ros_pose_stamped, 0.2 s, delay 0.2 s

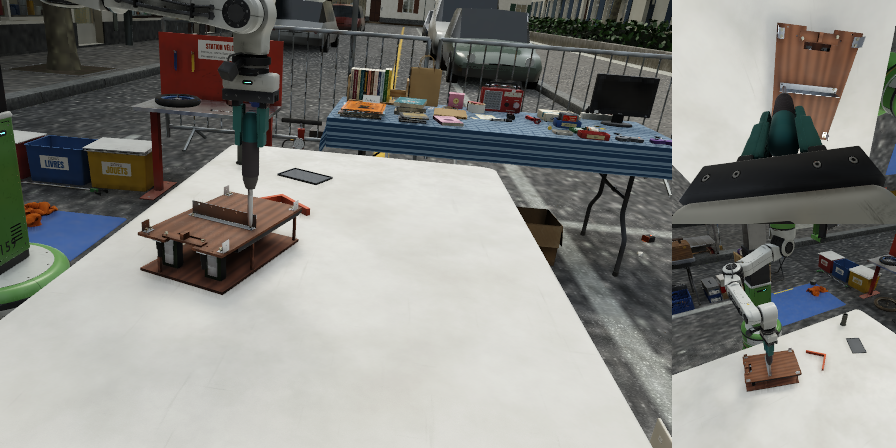R 777 -321 1024, 0 -1 -100, -100 1 0, 32. Base. Camera 1051 -1332 1266, -9 93 -36, 99 13 7
pose: {position: {x: 0.7765, y: -0.3207, z: 1.0238}, orientation: {x: 0.703, y: -0.711, z: 0.003, w: 0.002}}
gripper: {position: 0.0324}
base: {forward: 0.0000, left: 0.0000, turn_left: 0.000}

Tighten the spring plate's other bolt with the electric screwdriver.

pose: {position: {x: 0.7771, y: -0.3216, z: 1.0225}, orientation: {x: 0.749, y: -0.663, z: 0.004, w: -0.001}}
gripper: {position: 0.0000}
